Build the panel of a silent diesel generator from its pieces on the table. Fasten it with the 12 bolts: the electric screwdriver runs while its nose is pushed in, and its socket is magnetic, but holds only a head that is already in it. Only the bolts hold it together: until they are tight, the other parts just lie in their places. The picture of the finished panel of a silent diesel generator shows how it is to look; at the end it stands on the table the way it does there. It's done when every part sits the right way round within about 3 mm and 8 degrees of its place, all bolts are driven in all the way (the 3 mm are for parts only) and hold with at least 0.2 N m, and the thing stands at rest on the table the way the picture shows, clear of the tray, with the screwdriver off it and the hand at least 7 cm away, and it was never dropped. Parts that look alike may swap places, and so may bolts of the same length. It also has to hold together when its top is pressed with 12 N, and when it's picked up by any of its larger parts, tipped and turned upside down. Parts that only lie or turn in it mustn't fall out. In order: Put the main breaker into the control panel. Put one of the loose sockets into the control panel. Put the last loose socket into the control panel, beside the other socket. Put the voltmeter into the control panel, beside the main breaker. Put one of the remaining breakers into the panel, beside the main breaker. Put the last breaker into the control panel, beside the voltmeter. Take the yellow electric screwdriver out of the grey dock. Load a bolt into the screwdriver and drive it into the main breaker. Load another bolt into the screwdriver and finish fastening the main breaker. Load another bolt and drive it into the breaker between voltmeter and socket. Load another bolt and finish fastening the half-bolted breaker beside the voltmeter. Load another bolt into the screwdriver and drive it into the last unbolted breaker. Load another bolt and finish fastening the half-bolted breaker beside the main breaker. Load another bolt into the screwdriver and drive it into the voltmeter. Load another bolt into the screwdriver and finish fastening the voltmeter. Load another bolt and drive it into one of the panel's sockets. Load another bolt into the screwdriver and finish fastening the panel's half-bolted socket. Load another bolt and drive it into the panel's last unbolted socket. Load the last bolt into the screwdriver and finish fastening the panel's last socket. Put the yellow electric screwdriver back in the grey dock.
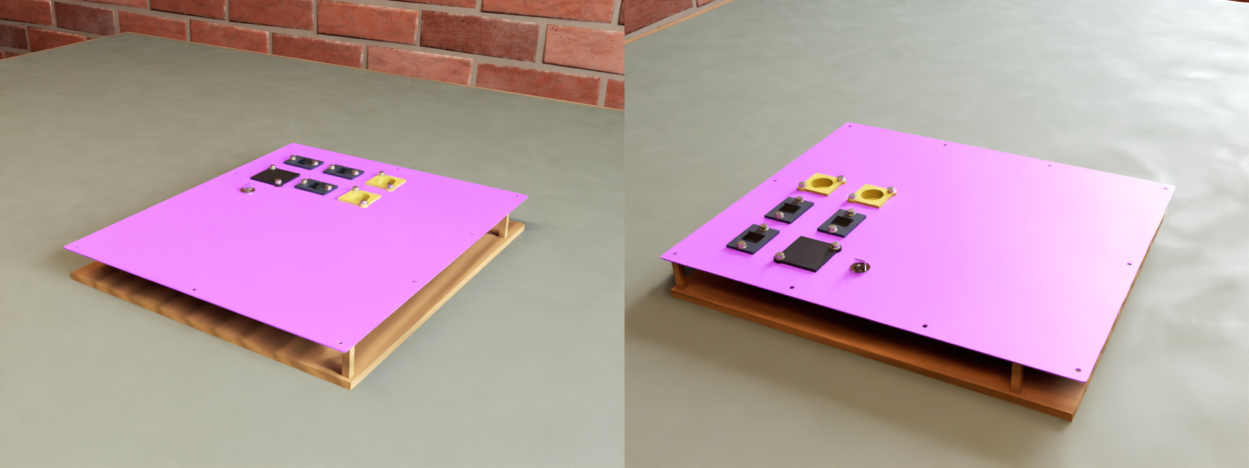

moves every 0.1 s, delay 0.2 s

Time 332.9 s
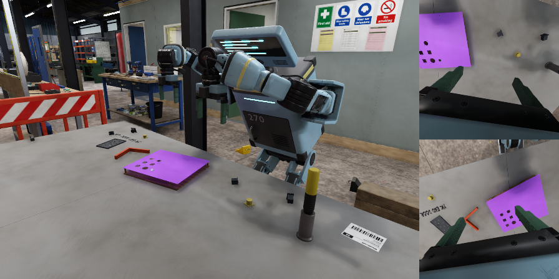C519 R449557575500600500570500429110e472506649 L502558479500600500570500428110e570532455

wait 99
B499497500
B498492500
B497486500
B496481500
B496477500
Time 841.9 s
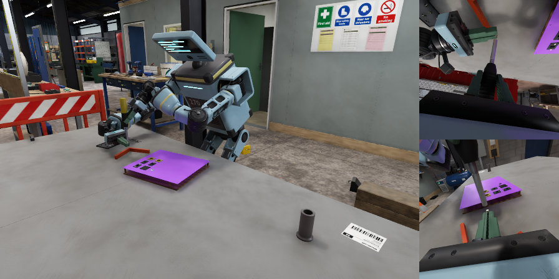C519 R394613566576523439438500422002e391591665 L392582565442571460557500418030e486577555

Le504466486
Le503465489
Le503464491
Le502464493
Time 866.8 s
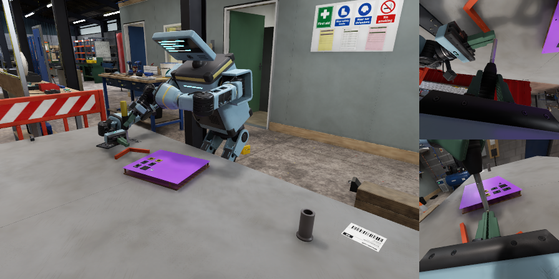C519 R394614566576523439438500422002e391590665 L393586564437571467546500411030e494555542

L501499499500482500500
L501500500500486500500
L500500501500499500500
L500500501500511500500
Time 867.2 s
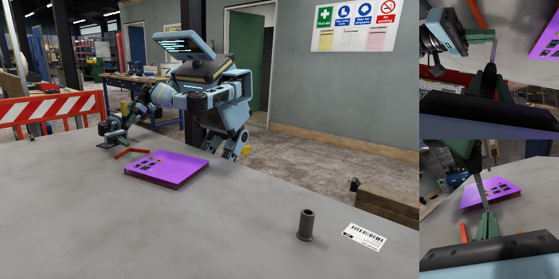C519 R394614566576523439438500422002e391590665 L393586564448571452568500427030e486555547

L500499500500514500500
L500499500500510500500
L500500501500505500500
L500500501
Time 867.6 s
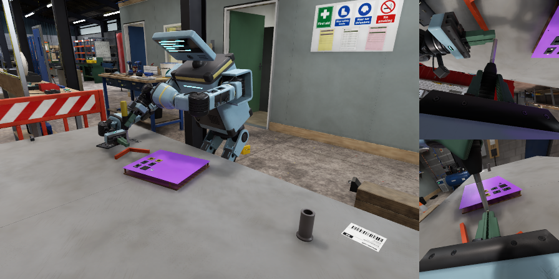C519 R394614566576523439438500422002e391590665 L393586564443571458559500419030e488556546

hold
hold
Le494579530
hold
hold
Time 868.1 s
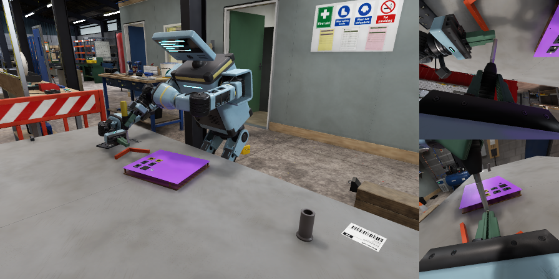C519 R394614566576523439438500422002e391590665 L393586564442571460557500418030e490556545

hold
hold
hold
hold
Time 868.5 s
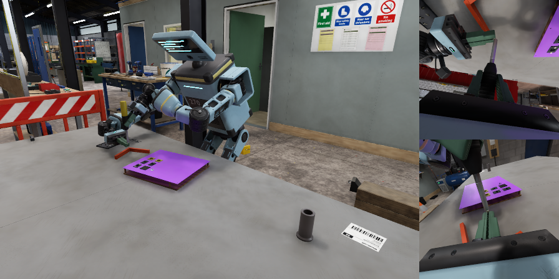C519 R394614566576523439438500422002e391591665 L393586564442571460556500417030e488576552

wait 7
L500499500
L500497500
L500495500
L500492501
L500491501
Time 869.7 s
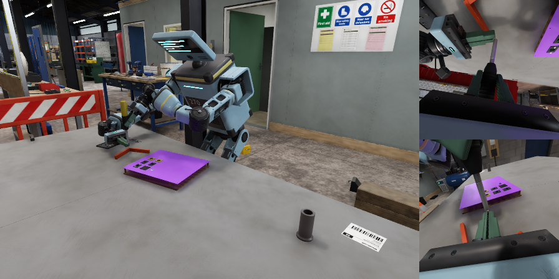C519 R394614566576523439438500422002e391591665 L393586564442571460556500417030e488576552

L500493501
L500495500
hold
hold
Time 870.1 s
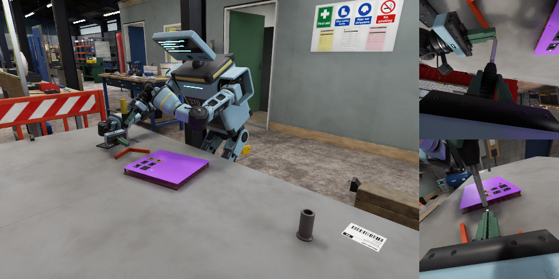C519 R394614566576523439438500422002e391591665 L393583564442571460557500417030e487574552

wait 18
L500500501
L499502501
L498503501
L498504501
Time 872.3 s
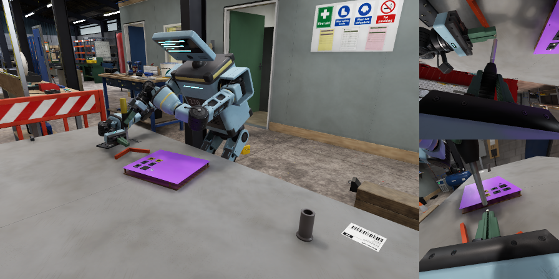C519 R394614566576523439438500422002e391591665 L393582564442571460557500417030e487574553

L499504501
L500504501
L500504500
L500504500
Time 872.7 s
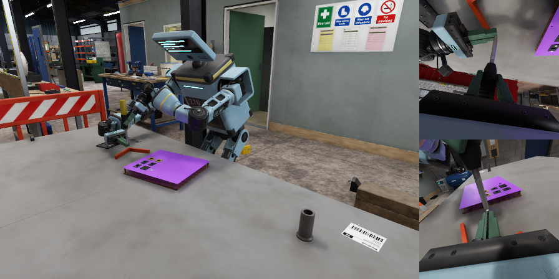C519 R394614566576523439438500422002e391591665 L392585564442571460556500417030e487575553

L501504500
L501504501
L500499500
hold
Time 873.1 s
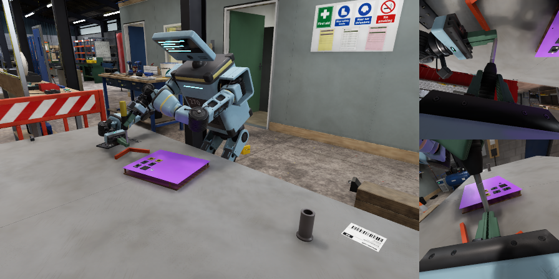C519 R394614566576523439438500422002e391591665 L392586564442571460557500417030e487576553

L500498500
hold
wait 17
L501500500500501500500
L501500501500504500500
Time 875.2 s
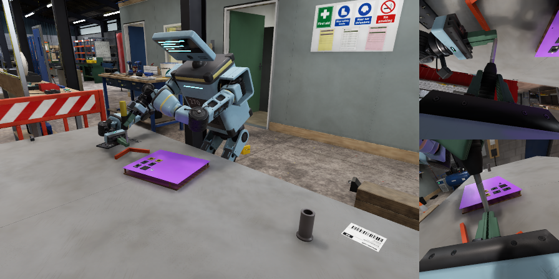C519 R394614566576523439438500422002e391591665 L392586564442571460556500417030e487576553

L500500501500507500500
L499499502500511500500
L499499501501514500500
L499500501501516501500
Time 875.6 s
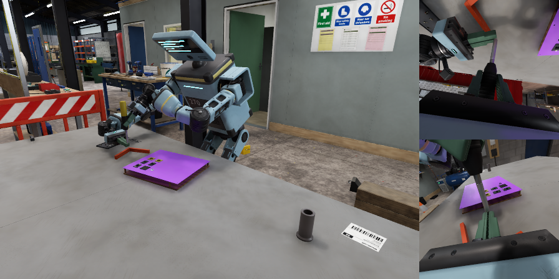C519 R394614566576523439438500422002e391591665 L392586565439571464550499413030e489576552

L500500501500517501500
L500499502500518500500
L500499501500518500500
L500500502500518501500
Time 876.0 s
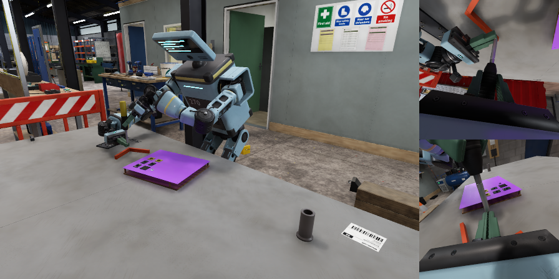C519 R394614566576523439438500422002e391591665 L392586565432571481526500404030e494577548

L500500502501518501500
L500500502501518500500
L500499502500518500500
L500500502500518500500
